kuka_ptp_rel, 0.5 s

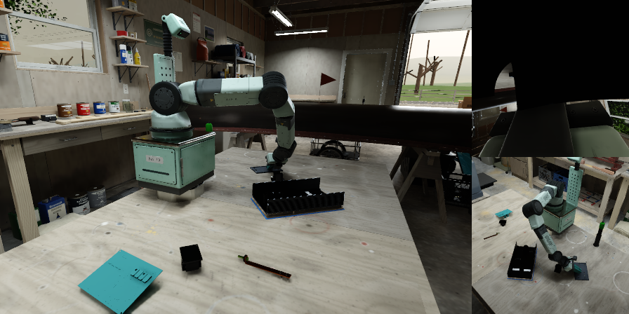R joints -17 81 38 91 27 26 52, 244 442 23, -50 59 -63, -76 -65 0, 6. Camera 613 -800 418, -40 88 -26, 91 42 1

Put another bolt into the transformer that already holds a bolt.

PTP_REL {A1 1.16, A2 -4.55, A3 0.93, A4 2.97, A5 -2.84, A6 0.49, A7 -3.57}
GRIP(0.0)
